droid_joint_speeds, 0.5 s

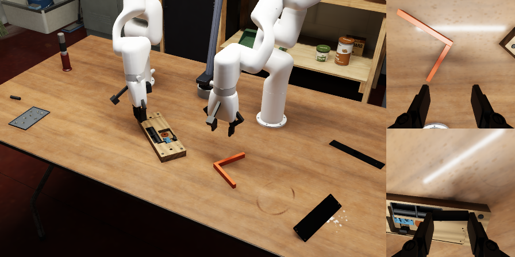R joints -1 -4 35 148 9 29 60, 389 -106 89, 7 10 -99, -55 -83 -12, 48. L joints 19 -18 -7 149 -3 49 13, 399 259 151, 0 0 -100, -2 -100 0, 58. Camera 1548 773 1049, -71 -39 -58, -48 88 0

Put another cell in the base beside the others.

[0.11, 0.40, 0.01, -0.21, -0.56, -0.14, 0.66, 0.52, 0.00, 0.01, 0.00, 0.00, 0.00, -0.01, -0.01, 0.35]
